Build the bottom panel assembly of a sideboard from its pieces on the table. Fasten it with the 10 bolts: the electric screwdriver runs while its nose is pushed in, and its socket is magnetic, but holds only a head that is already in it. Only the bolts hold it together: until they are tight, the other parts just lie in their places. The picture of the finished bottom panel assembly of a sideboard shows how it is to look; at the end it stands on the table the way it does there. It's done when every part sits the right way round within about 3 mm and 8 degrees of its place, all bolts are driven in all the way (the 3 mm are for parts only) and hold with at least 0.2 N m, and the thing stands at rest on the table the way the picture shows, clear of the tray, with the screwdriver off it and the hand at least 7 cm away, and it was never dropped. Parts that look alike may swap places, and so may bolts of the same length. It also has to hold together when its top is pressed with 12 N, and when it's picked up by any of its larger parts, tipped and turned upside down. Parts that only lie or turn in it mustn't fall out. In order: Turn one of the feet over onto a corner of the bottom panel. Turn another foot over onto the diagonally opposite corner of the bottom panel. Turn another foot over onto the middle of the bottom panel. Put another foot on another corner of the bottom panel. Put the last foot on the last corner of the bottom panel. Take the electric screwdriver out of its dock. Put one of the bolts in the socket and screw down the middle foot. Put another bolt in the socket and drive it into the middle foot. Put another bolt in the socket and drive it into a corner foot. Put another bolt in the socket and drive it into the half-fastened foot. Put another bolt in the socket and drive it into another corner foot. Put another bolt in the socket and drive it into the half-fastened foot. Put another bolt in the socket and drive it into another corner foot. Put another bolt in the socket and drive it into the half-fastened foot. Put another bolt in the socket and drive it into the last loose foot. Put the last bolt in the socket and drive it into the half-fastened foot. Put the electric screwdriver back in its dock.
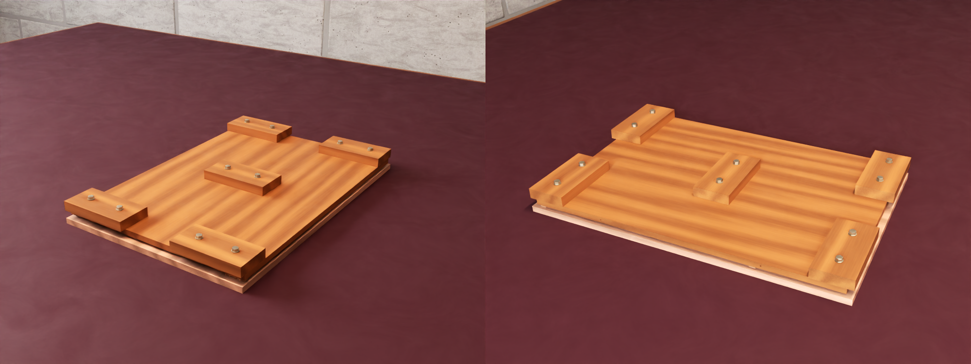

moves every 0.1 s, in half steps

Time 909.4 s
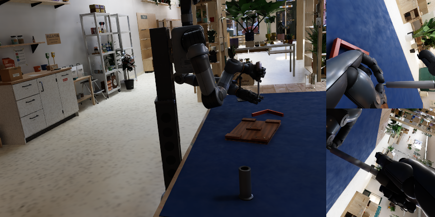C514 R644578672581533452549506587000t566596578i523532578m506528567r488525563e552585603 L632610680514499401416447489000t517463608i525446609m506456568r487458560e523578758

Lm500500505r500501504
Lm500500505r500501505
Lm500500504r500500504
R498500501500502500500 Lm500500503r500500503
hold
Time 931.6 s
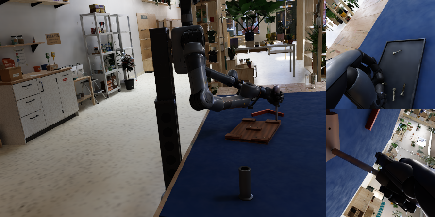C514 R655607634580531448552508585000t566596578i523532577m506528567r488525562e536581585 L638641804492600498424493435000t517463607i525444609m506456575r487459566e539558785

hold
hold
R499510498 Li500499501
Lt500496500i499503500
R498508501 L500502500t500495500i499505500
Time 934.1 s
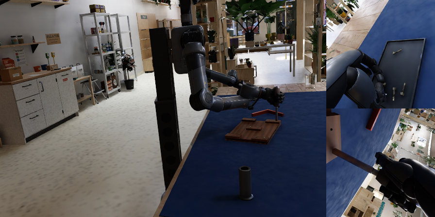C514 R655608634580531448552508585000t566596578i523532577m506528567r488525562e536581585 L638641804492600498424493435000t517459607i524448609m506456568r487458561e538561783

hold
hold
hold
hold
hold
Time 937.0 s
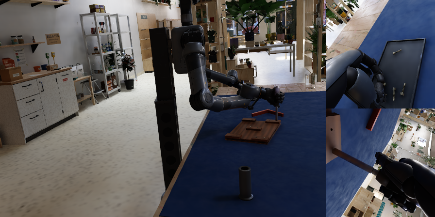C514 R655608634580531449552508585000t566596578i523532577m506528567r488525563e536581585 L638641804492600498424493435000t517459607i524448609m506456568r487458561e538561783

L502500499
R497506499 L502496499t501497499
R497504499 L502490499
R496500501497500499500 L503482501
R495498508492500497500 L501474502
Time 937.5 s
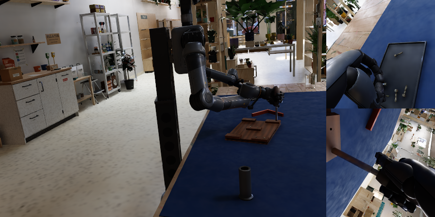C514 R655607634580530448552508585000t566596578i523532577m506528567r488525563e536581585 L639638804492600499424493435000t517459607i524448609m506456568r487458561e537560783

R493498515486502497500 L498472501
R492498524479502495500 L498478501
R492500529474500495500 L502486499
R491502531472500494500 L500494500
R491504531472500494500
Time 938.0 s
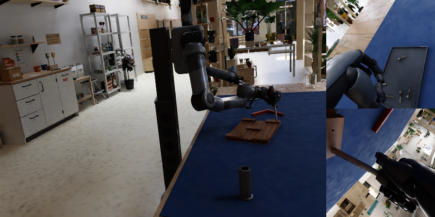C514 R653606640581514443553523581000t566596578i523532577m506528567r488525563e538583589 L638634804492600499424493435000t517459607i524448609m506456568r487458561e536557785

R491506533473500495500 L500500500
R493506533474500495500
R495506526479500495500
R495502519486500497500
R497500510493500498500 Li500503497
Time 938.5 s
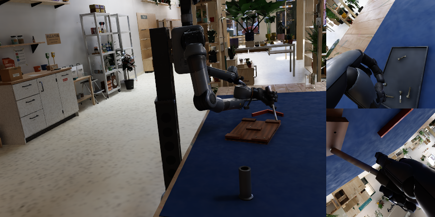C514 R652605647581499442555536575000t566596578i523532577m506528566r488525563e541584594 L638634804492600498424493435000t517459607i524448609m506456568r487458561e536557785

R498494505i500500492
R498490501 L500500500
R499488498
R499490498
R500492500
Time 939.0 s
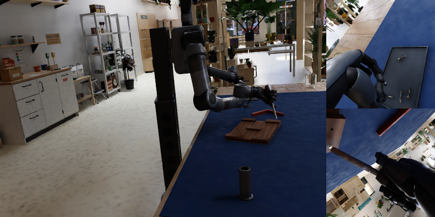C514 R652603647581499442555536576000t566596578i523532577m506528566r488525563e541584594 L638634804492600498424493435000t517459607i524448609m506456568r487458561e536557785

hold
hold
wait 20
Lt500498499
hold
hold
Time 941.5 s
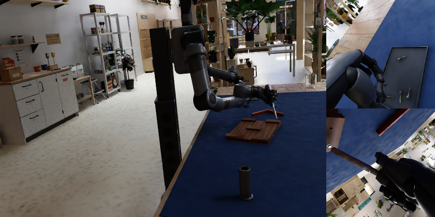C514 R652603647581499442555536575000t566596578i523532577m506528566r488525563e541584594 L639634804492600498424493435000t516459607i524448609m506456568r487458561e536557785

hold
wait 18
Lt502498500i500504498
hold
hold
Lt501498499
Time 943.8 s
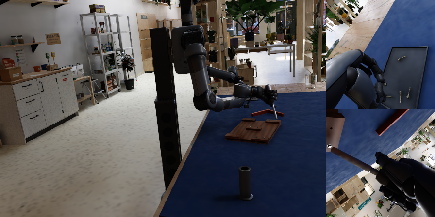C514 R652603647581499442555536575000t566596578i523532577m506528566r488525563e541584594 L639634804492600498424493435000t517459607i524448609m506456568r487458561e536557785

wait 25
Li500504497
hold
hold
hold
hold
hold
hold
hold
Lt502498499
hold
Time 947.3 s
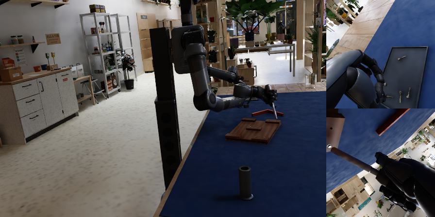C514 R652603647581499442555536575000t566596578i523532577m506528566r488525563e541584594 L639634804492600498424493435000t517459607i524448609m506456568r487458561e536557785

hold
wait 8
R500496500 L499498498
R500490500 L498496490496500500500
R501482504501498502500 L500492478489502500500
R500470517503494503500 L502486461481502501500
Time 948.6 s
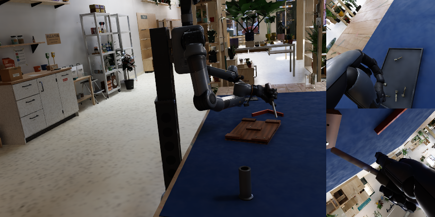C514 R652601647582499443554537576000t566596578i523532577m506528566r488525563e541584594 L639633801492599493424489436000t517459607i524448609m506456568r487458561e536557785

R502458533506490504500 L503480445472504500500
R503450552509482507500 L501476435466504500500
R505448569510476509500 L501478429463504499500
R507450581512472510500 L504478428461504500500e500490506
R510454588515470511500 L506480427460506500500
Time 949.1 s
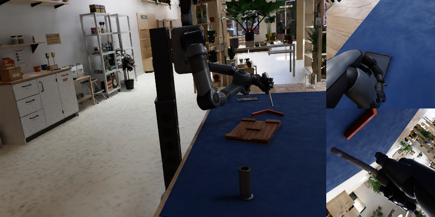C514 R654588665591510460535532588000t566596578i523532577m506528566r488525563e546585597 L640627782492592462421471446000t517459607i524448609m506456568r487458561e534555787

R510454593515468511500 L510480425461506500500
R509456595515468511500 L507482424461506500500
R511456596516466513500 L506482425460504500500
R513456596516466513500 L506482427461504500500
R515454595516466513500 L507480429461506498500
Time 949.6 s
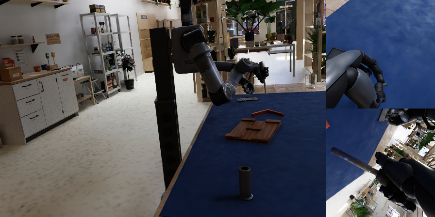C514 R657577692597523491504522598000t566596578i523532577m506528566r488525563e562582602 L642622761490573432419455463000t517459607i524448609m506456568r487458561e536557785

R513456591516468513500 L507480429461506498500
R511460586515470511500 L508478426461504500500
R511468573512472510500 L509478422461504500500
R509478557510478509500 L507482422461504500500
R507492540509484507500 L507484422461506500500
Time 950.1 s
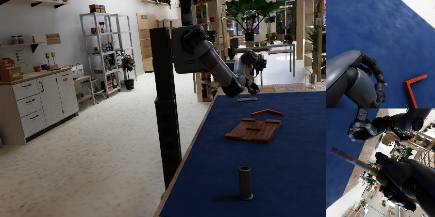C514 R659569713594531517479510597000t566596578i523532577m506528566r488525563e579574608 L644616740487545411417446485000t517459607i524448609m506456568r487458561e539563780

R504506522506490504500 L507482422461506500500
R500516506 L505480423461504500500
R498516501 L503478424461504500500
R499512498 L503478424461504500500
R499506498 L501482431466504500500
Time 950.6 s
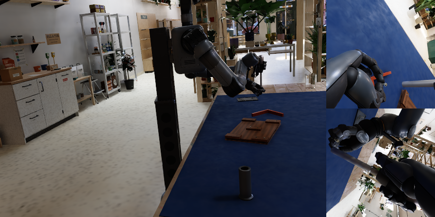C514 R660573715593531520476508597000t566596578i523532577m506528566r488525563e580574608 L646609719483511402417446508000t517459607i524448609m506456568r487458561e542572771

L501488442472504500500
L501492459480502499500
R498500501 L501496476489502500500
L500498489496502500500
hold
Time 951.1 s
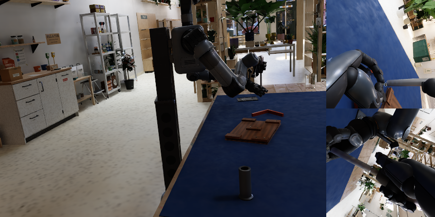C514 R660573715593531521476508597000t566596578i523532577m506528566r488525563e579574608 L646607711481498402416448517000t517459607i524448609m506456568r487458561e545576766

L498500501
hold
R499498498
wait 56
R497498499
R497498497500500500500
R493500494503500497500
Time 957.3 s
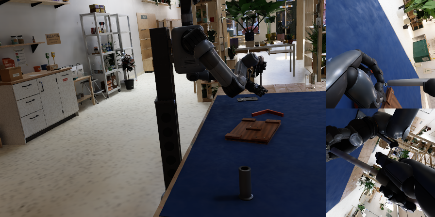C514 R659573715593531521476508597000t566596578i523532577m506528566r488525563e579574608 L646607711481498402416448517000t517459607i524448609m506456568r487458561e545576766

R488500492504502494500
R488502490503502492500
R490502491504500494500
R496504495 L500498500
R499502498
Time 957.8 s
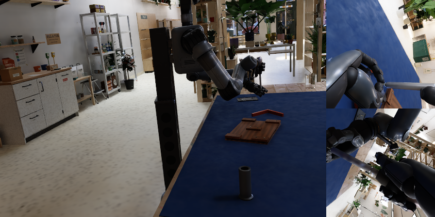C514 R657574713594525521477506597000t566596578i523532577m506528566r488525563e574577607 L646607711481498402416448517000t517459607i524448609m506456568r487458561e545576766

R500502500500502500500
hold
R497500499500506500500
R499500496501514502500 Lt501498499
R498500494501516502500
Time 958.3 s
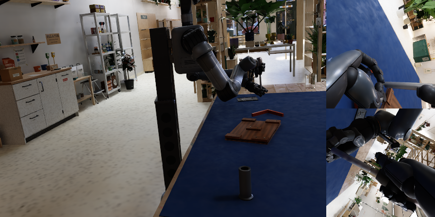C514 R657574712595525516482506598000t566596578i523532577m506528566r488525563e570579610 L646607711481499402416448517000t517459607i524448609m506456568r487458561e545576766

R496500495501510502500
R497500497501502502500
R499500498500492500500
R501500502498484501500
R500500504498478501500
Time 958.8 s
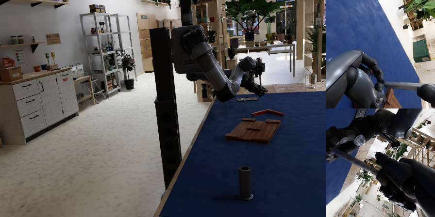C514 R657575712595525517481506598000t566596578i523532577m506528566r488525563e571579609 L646607711481498402416448517000t517459607i524449609m506456568r487458561e545576766

R499500509498478501500
R501500508498482501500
R500500504498490501500
R498500501500498500500
R499500498500506500500
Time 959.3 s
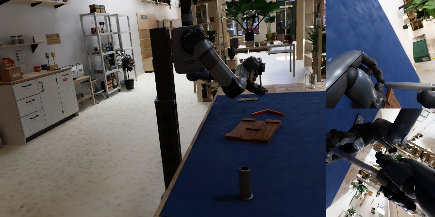C514 R657575714593525529469506595000t566596578i523531577m506528566r488525563e578574603 L646607711481498402416448517000t517459607i524449609m506456568r487458561e545576766

R499500496501510502500
R500500496501510502500
R500500496500510500500
R500500494500508500500
R499498496
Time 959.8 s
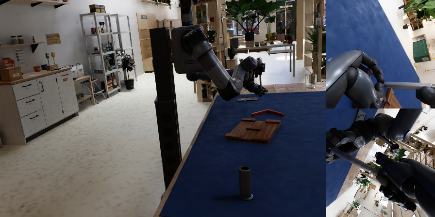C514 R657575713594525521477506597000t566596578i523532577m506528566r488525563e573577607 L646607711481498402416448517000t517459607i524449609m506456568r487458561e545576766

R499496498
R500494500
hold
hold
hold
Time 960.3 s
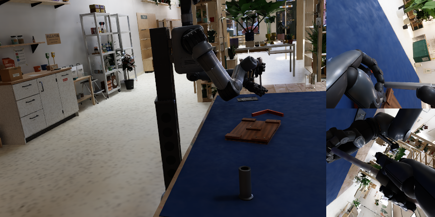C514 R657574712595525521477506597000t566596578i523532577m506528566r488525563e573578607 L646607711481498402416448517000t517459607i524449609m506456568r487458561e545576766

hold
hold
hold
hold
hold
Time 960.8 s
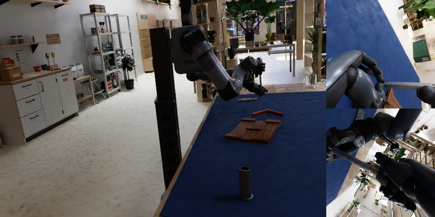C514 R657574712595525521477506597000t566596578i523532577m506528566r488525563e573578607 L646607711481498402416448517000t517460607i524449609m506456568r487458561e545576766

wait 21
Lt500497499
hold
hold
hold
hold
hold
hold
hold
hold
hold
hold
hold
hold
Lt501498499i500503498
Lt500499500i500501499
Lt500501500i500499500
hold
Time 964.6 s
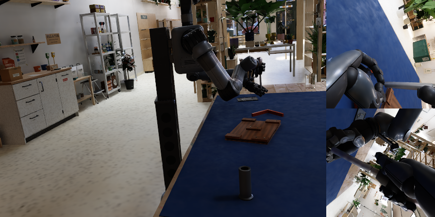C514 R657574712595525521477506597000t566596578i523532577m506528566r488525563e573578607 L646607711481499402416448517000t516460607i524448609m506456568r487458561e545576766

Lt500503500i500498500
Lt500503500i500497500
Lt500506500i501494500m500500501r500500501
Lt501506500i501492500m500500504r500501503
Li501494500m500500505r500501504
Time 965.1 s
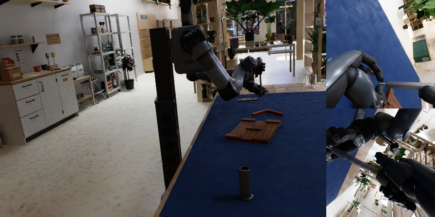C514 R657574712595525521477506597000t566596578i523532577m506528566r488525563e573577607 L646607711481498402416448517000t517465607i525442609m506456569r487459562e545576766

Lm500500505r500501504
Lt500502500r500500503
Lm500500502r500500502
hold
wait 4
R498496501
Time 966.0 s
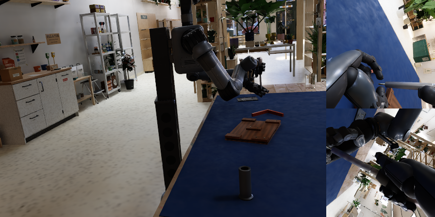C514 R657574712595525521477506597000t566596578i523531577m506528566r488525563e573577607 L646607711481498402416448517005t517469607i525439609m506456574r487460566e545576766

R497492499
R496482500 L499500503
R495476498 L501502508t500498500i500502500
R496476489501502502500 L505504524504498500500t500495500i499505500
R497482475499506503500 L509504540509496501500
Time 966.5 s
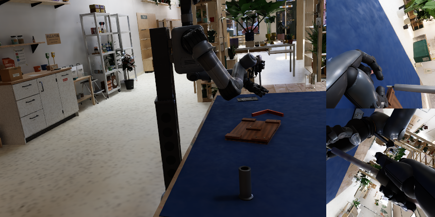C514 R657570711595525520478506597000t566596578i523531577m506528566r488525563e574577606 L647608713482500402416447516002t517467607i525440609m506456574r487460566e545576766

R494494457499510503500 L509506552516494502500t501496499i500504498
R492506439499516503500 L507508557522492502500t502489495i499510494m500500497r500500497
R490520423499520503500 L506508560527492505500t503482490i499516489
R490528412499522503500e428526474 L506508562532490505500t502485492i499513492m500500497r500500497
R487534409499524503500 L506508562536490504500t499505503i500496503m500500503r500500503
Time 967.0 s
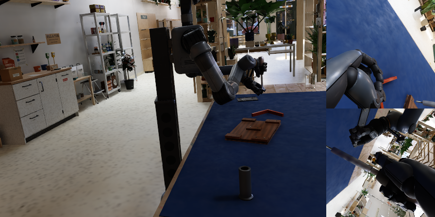C514 R655573694596527506492506599000t566596578i523531577m506528566r488525563e563581599 L649611729489520403418443498000t518458604i524448606m506456572r487459563e544570774

R485536410499524503500 L503510559536490504500e491464538
R485536411499524503500 L504512561534488506500m500500503r500500503
R488534408499526503500 L505512562534488506500
R490534407499526503500 L508510559536488504500i500499501
R490534405499526503500 L509510558536490504500
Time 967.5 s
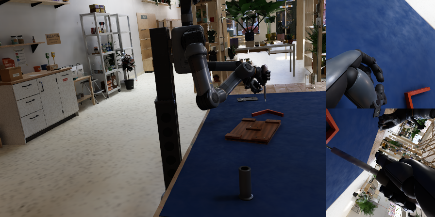C514 R652583668594529485514507599000t566596578i523531577m506528566r488525563e543584593 L651615746496550414422444471000t517463607i525444609m506456575r487460567e542561782

R486534407499524503500 L508512559536490505500
R485534410499524503500 L506514562536488505500
R487538421498522501500 L506514562536488504500
R489542438498518501500 L508512561536488504500
R492544456501512502500 L508512561534490506500
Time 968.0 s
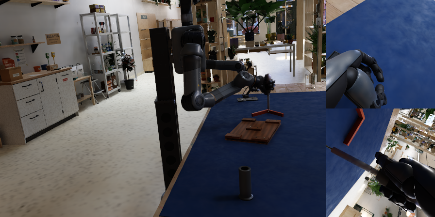C514 R649593645589530466533508594000t566596578i523531577m506528566r488525563e526583593 L653619763501576435429454446000t517464607i525444609m506456575r487460567e543557786

R493542471501508502500 L508512559534488506500
R496534484 L507514557536488504500
R498526494 L505516554536490504500
R500514500500502500500 L506518555536490505500
R500506500 L509518558536488505500
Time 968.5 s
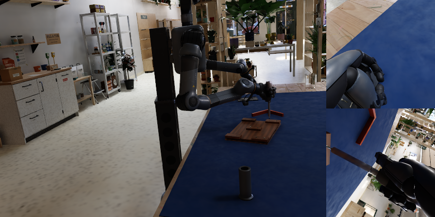C514 R648601641588530463536508593000t566596578i523531577m506528566r488525563e520584597 L654623780502593463438472427000t517464607i525444609m506456575r487460567e547556786

R502502499 L509518558536488504500
L507518557536488504500
L507522551532490505500
L508526544527492505500
L507528536522494502500
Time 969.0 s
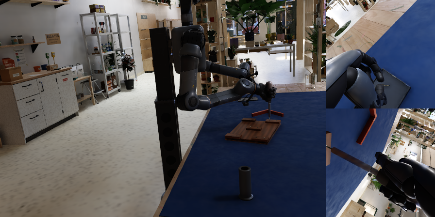C514 R648602641588530462537508593000t566596578i523531577m506528566r488525563e520584597 L657629795500600492446493416000t517464607i525444609m506456575r487460567e553559783

L504528526516496502500
L499522515509496501500
L498512507
L498504501502500499500
hold
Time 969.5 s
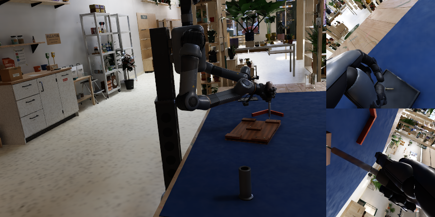C514 R648602641588530462537508593000t566596578i523531577m506528566r488525563e520584597 L657634800499600500449499414000t517464607i525444609m506456575r487460567e556561781

L500500500
hold
hold
hold
hold
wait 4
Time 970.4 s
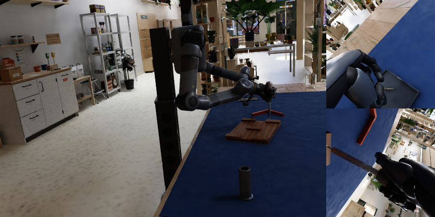C514 R648602641588530462537508593000t566596578i523531577m506528566r488525563e520584597 L657634800499600500448499414000t517464607i525444609m506456575r487460567e556561781

hold
hold
hold
hold
hold
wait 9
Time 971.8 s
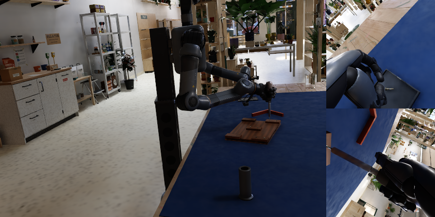C514 R648602641588530462537508593000t566596578i523531577m506528566r488525563e520584597 L657634800499600500448499414000t517464607i525444609m506456575r487460567e556561781

hold
hold
hold
hold
hold
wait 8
